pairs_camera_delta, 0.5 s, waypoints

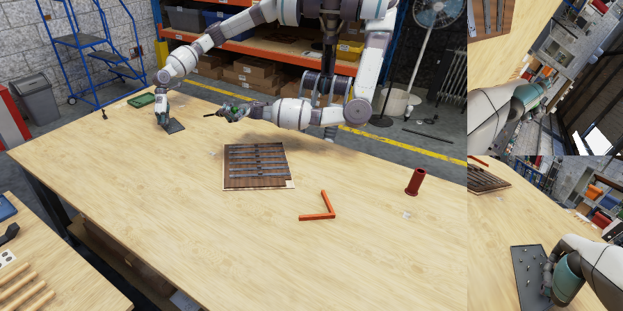R -368 -166 1635, 9 81 58, -17 59 -79, 0, tips 24 49 133, 28 64 135, 9 55 84. L -40 -233 1219, -55 -52 -66, 38 -85 36, 0, tips 85 -117 98, 31 -58 98, 7 -52 91. Base. Camera 844, -3 -80 -60

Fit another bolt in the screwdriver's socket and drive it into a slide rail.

R: position x=+0 y=-8 z=-6 rotation rx=+0.1 ry=-0.3 rz=-0.3 thumb thumb_x=+1 thumb_y=+2 thumb_z=-1 index index_x=+0 index_y=-1 index_z=-1 middle middle_x=+0 middle_y=+0 middle_z=+0 | L: position x=-1 y=-1 z=-1 rotation rx=-0.6 ry=+0.1 rz=+0.2 thumb thumb_x=-1 thumb_y=+0 thumb_z=+1 index index_x=+0 index_y=+0 index_z=-3 middle middle_x=+0 middle_y=-1 middle_z=-4 | base forward=+0 left=+0 turn_left=+0.0
